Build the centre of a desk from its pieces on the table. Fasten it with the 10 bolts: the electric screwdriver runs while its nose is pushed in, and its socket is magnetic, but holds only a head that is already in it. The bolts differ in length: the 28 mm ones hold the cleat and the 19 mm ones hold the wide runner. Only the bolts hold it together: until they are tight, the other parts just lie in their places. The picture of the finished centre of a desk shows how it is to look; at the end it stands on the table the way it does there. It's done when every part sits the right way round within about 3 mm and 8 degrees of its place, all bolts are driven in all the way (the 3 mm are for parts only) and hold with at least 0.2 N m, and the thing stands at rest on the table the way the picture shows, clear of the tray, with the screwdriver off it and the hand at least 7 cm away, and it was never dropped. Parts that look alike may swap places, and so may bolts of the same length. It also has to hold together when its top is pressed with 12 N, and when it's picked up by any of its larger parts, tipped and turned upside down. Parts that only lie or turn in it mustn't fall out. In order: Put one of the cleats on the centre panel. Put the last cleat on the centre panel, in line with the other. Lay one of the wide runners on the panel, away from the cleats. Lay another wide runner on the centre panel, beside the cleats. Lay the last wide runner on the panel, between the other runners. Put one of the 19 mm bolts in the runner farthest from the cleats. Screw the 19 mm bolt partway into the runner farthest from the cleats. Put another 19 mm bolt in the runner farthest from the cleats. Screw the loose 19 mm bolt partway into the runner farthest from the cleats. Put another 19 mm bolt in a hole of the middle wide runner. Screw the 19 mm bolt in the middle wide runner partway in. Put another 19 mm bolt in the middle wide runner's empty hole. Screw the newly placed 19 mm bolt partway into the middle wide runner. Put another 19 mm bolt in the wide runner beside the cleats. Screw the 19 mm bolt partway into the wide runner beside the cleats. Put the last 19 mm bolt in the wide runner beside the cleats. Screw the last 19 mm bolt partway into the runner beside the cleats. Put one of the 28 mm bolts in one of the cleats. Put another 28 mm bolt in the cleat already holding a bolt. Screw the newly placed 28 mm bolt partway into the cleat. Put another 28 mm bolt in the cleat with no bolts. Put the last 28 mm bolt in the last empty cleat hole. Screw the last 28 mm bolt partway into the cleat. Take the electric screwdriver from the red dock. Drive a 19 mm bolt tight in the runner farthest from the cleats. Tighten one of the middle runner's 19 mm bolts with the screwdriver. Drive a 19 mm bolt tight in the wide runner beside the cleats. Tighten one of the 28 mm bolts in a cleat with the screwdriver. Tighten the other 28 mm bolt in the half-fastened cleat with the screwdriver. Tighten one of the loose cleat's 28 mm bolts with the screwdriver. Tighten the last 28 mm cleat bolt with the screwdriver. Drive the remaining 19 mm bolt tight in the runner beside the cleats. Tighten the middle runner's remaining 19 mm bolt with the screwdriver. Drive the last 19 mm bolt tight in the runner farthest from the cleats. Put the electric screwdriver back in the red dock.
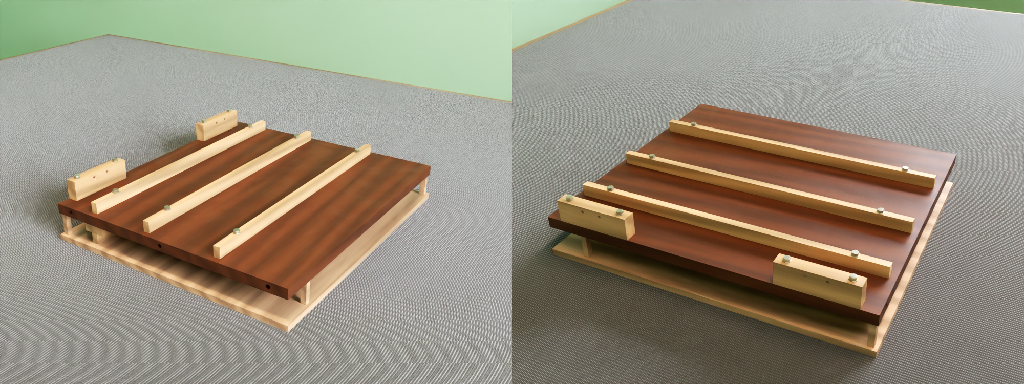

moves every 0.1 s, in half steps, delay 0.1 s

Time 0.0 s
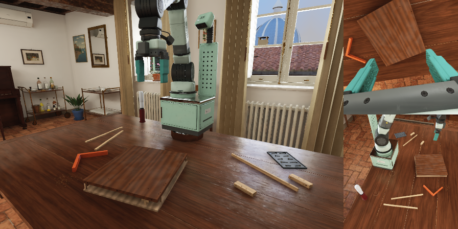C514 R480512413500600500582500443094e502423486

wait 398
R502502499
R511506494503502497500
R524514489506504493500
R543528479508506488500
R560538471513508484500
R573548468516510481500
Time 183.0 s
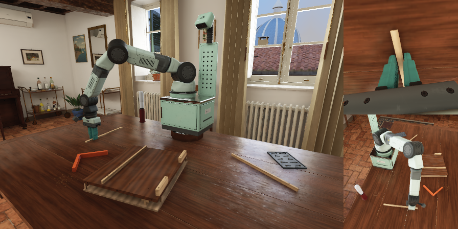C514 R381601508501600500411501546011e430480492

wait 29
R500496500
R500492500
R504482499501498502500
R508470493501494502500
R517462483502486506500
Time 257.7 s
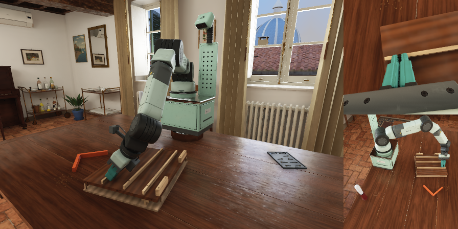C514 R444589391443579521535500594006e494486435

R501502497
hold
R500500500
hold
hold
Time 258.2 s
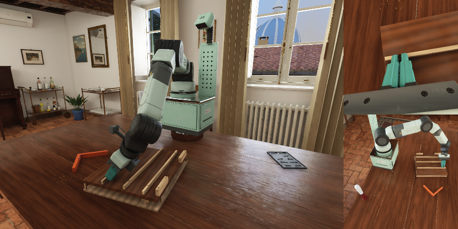C514 R444589391443579522536500593006e494487435

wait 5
R500500500500500500509
hold
hold
hold
hold
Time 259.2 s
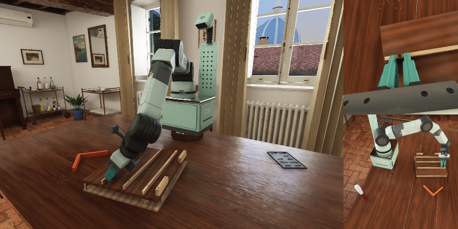C514 R444589391443579521535500594015e494486435

hold
hold
hold
hold
hold
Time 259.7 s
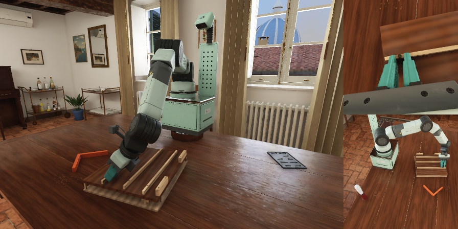C514 R444589391443579521535500594015e494486435

hold
hold
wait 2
R500500500500500500505
R500500500499500498500
R500498500498500494500
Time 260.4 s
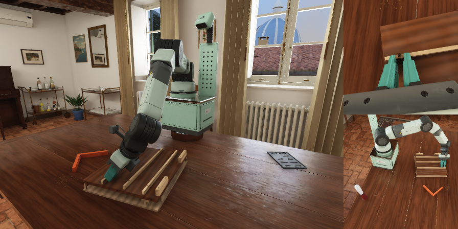C514 R444589391443579521535500594015e494486435

R500496500495500487497
R500494500491500478500
R500494500489500472500
R500494500488500468500
R500496500490500468500
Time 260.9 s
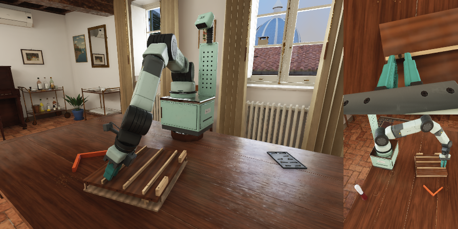C514 R444587390455588516535501594017e487481439

R498498501490500468500
R496498501488500468500
R493498503487500466500
R494498502488500468500
R492500501489502472500
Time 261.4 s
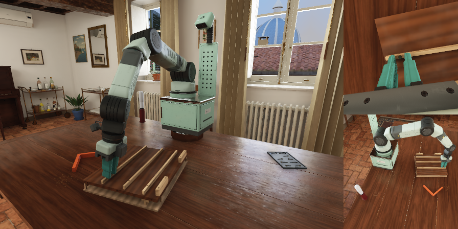C514 R444587391484599506535500594017e469476448

R496502501492500479500
R498502501496500489500
R500502500
hold
R500502500500472500500
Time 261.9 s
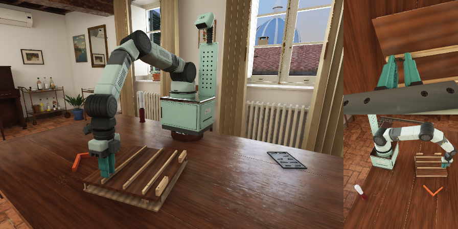C514 R443587391499600500536501593017e460478453

R500500500500434500500
R500500500500414500500
R500500500500410500500
R500500500500436500500
R500500500500474500500
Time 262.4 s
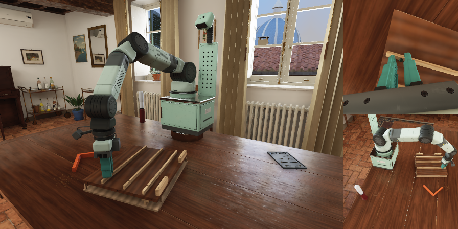C514 R442587391500600499479500598017e456480456

hold
R500500500500500500500
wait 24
R498500501
hold
R498500501
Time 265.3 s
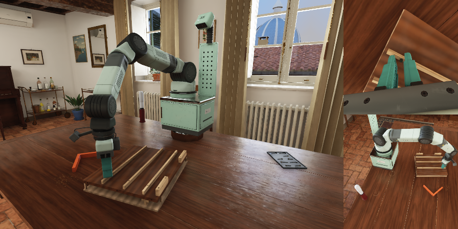C514 R442587391500600499467500595017e455480456

hold
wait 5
R500500500500500500483
hold
hold
hold
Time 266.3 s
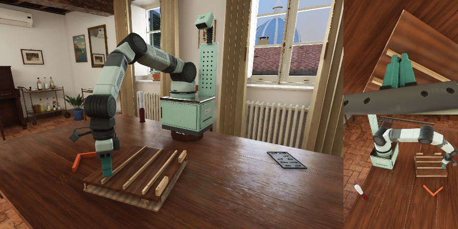C514 R442587391500600499467500595006e455480456

hold
R500502500
R500504500
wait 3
R500504500500508500500
R500502500500542500500
R502502499500576500500
R502502499500592500500
R500504500500592500500
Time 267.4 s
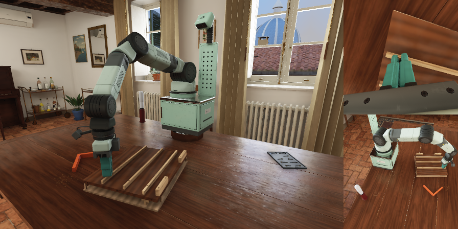C514 R442587391500600500497500600006e457479455

R500502500500592500500
R500502500500594500500
R499504498500592500500
R499502498501592502500
R500502500501592502500
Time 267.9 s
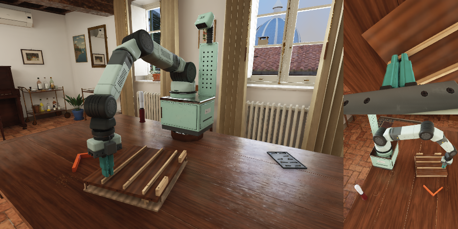C514 R442587391500600500574500567006e463477451

R500502500500594500500
R500504500500592500500
R499504498500594500500
R500502500498594501500
R498502501498592501500
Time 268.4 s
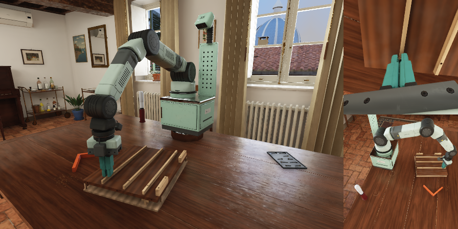C514 R442587391500600501599500486006e470477448

R498502501501592502500
R498502501501592502500
R498502501500592500500
R498504501500594500500
R498502501501592502500
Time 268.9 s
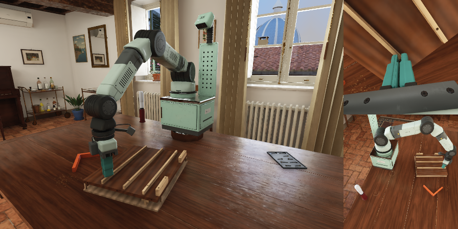C514 R442587391501600500552500415006e476477444

R498502501501590502500
R498504501501590502500
R498504501501594502500
R498502501501592502500
R498502501501594502500
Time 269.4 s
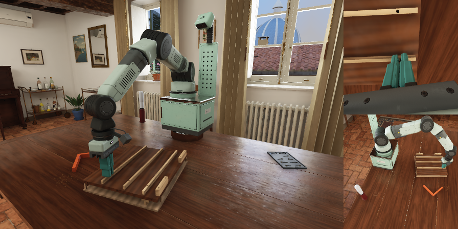C514 R442587391501600500469501405006e482478441

R499502503501592502500
R499504503501592502500
R499504503500590500500
R499504503502592499500
R499502503503592501500
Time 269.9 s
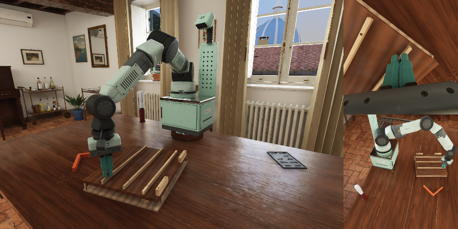C514 R442587391501600499410500456006e488480439

R501502502503592501500
R501504502502592499500
R501504502502592499500
R501502502503584501500
R501502502503550501500
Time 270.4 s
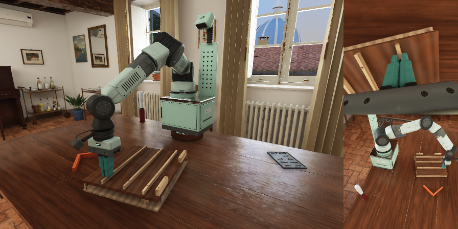C514 R442587391501600499412501548006e493484436

hold
hold
hold
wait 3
R501502502499500498514
R501502502499500498511
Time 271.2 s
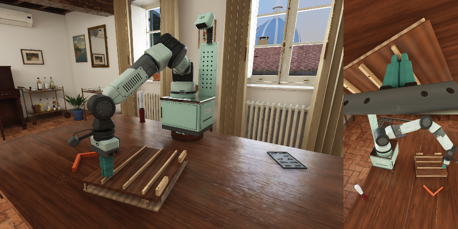C514 R442587391500600499425500566006e495485436

hold
hold
hold
hold
R500500500500476500500
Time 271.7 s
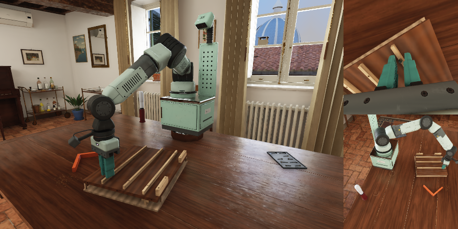C514 R442587392500600499425501566017e495485436

R500498500500434500500
R499496498500404500500
R500498500500394500500
R500500500500392500500
R500500500500394500500
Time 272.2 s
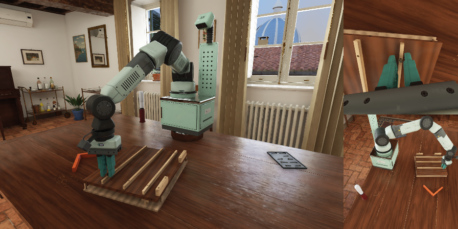C514 R442587392501600499400501499017e491482437

R500500500500396500500
R500500500500396500500
R500500500500394500500
R502500499500394500500
R500500500500392500500
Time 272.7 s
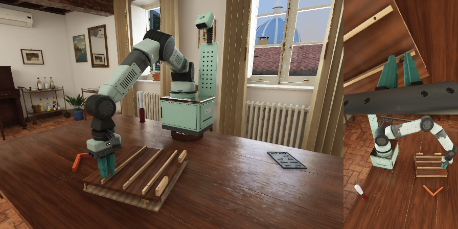C514 R442587391500600500446500416017e484479440

R500500500500394500500
R500500500500396500500
R500500500500394500500
R500500500500396500500
R500500500500394500500
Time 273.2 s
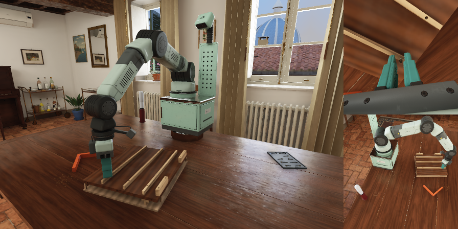C514 R442587391500600500542500409017e477477444

R500500500500394500500
R500500500500394500500
R500500500500396500500
R500498500500394500500
R502500499502394499500
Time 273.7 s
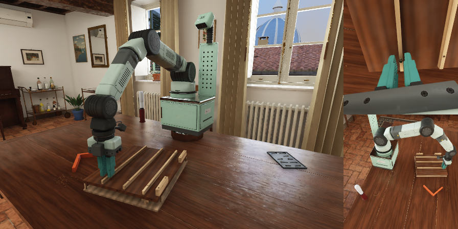C514 R442587391499600500599501486017e470476448

R500500500500394500500
R500500500500396500500
R500500500500396500500
R502502499500394500500
R500500500500392500500
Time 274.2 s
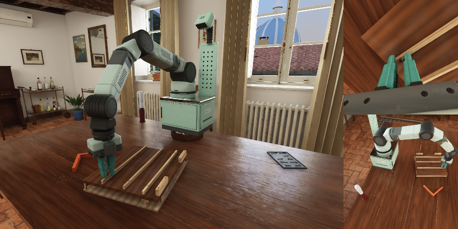C514 R442587391499600500566501575017e462477452

R500500500500394500500
R500500500500394500500
R501500502500418500500
R500500500500462500500
R500500500500490500500
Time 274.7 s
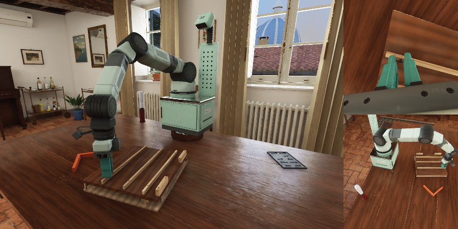C514 R442587391499600500485500599017e456480456

hold
hold
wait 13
R500500500500500500483
hold
hold
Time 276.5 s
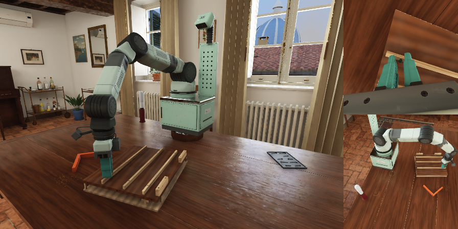C514 R442587391499600500484500599017e456480456

hold
hold
R500502500
hold
R500504500
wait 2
R500502500500508500500
R500502500500540500500
R500502500500574500500
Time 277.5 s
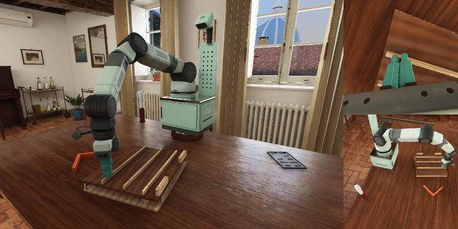C514 R442587391499600500486500599006e456480456

R500502500500592500500
R500504500500596500500
R500502500500596500500
R500502500500594500500
R500502500500592500500
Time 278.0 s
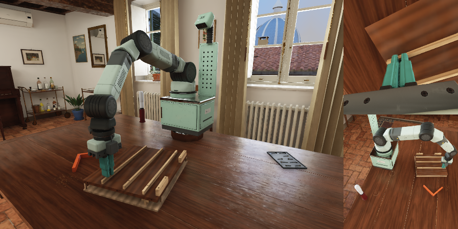C514 R442587391500600500563500578006e461478452

R500504500500592500500
R500504500501594502500
R500502500501594502500
R498502501500594500500
R498502501500596500500
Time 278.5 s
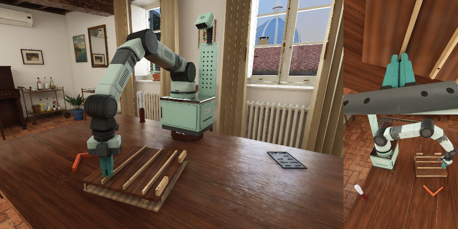C514 R442587391499600501600501501006e468476449

R498504501501594502500
R498502501501594502500
R498502501500594500500
R498504501500594500500
R499504503501592502500
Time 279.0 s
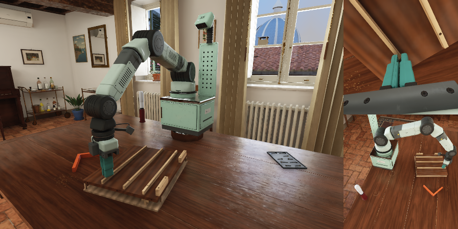C514 R442587391501600500563500422006e474477445

R499502503501594502500
R501502502501594502500
R501504502502594499500
R501504502502596499500
R501502502500592500500
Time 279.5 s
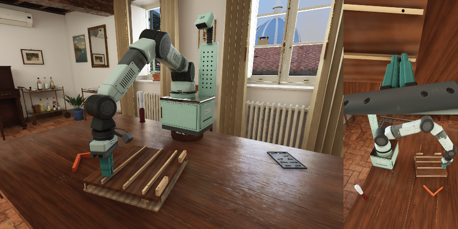C514 R442587391501600500479500402006e481478442

R501502502501594502500
R501502502502596499500
R501504502502596499500
R501504502502594499500
R501502502502594499500
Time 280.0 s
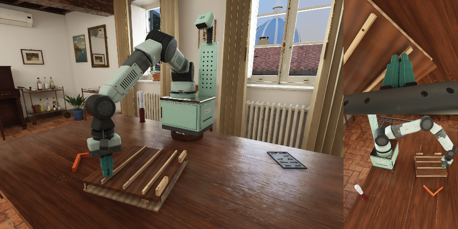C514 R442587391501600499411501455006e487480439

R501502502500594500500
R501502502501596502500
R500504500503594501500
R500504500502582499500
R500502500500548500500
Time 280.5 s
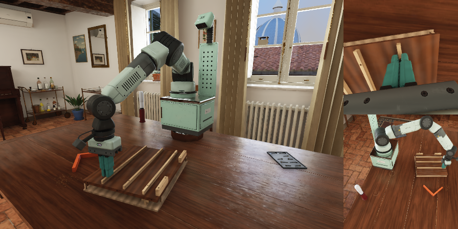C514 R442587391500600499409501540006e493483437

hold
hold
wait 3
R500502500500500500514
R500502500500500500511
hold
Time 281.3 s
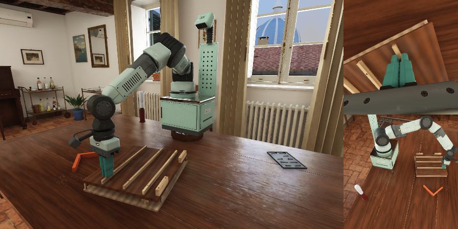C514 R442587391500600499420501559006e494484436

hold
hold
hold
hold
R500500500
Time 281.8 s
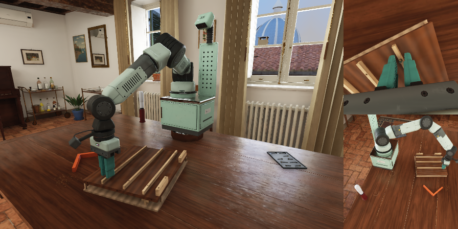C514 R442587391500600499420501559017e494484436

hold
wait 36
R500500500500498500500
R500498500500496500500
R502494499500490500500
R503484501500480500500
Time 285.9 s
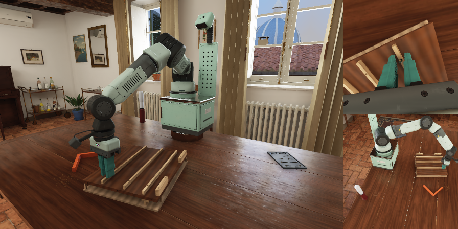C514 R442587391500600499418501558017e494484436

R504476500500472500500
R519468499501468497500
R538464498500466494500
R563468497499468492500
R587474497500470489496
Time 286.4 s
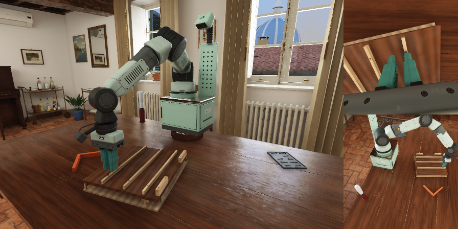C514 R447580391502600499407502536017e495477438

R600482498499470487500
R605486501497468486500
R608488502497468486500
R608490504497470486500
R607492506497470486500
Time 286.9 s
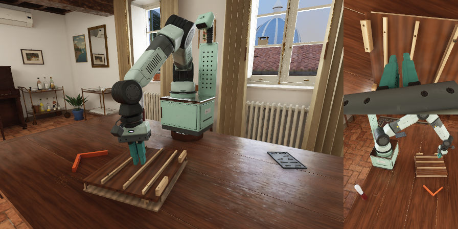C514 R473575391514599499401514507013e505467441

R606492509497470486500
R607492513495468487500
R604494516494470485500
R607496517492470486500
R605496518492470486500
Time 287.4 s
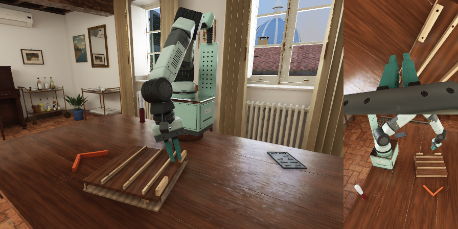C514 R503573393526597501406526477013e513459444

R606498520492470486500
R604498520491472486500
R606500526490470485500
R603502529490470485500
R603504529488472485500
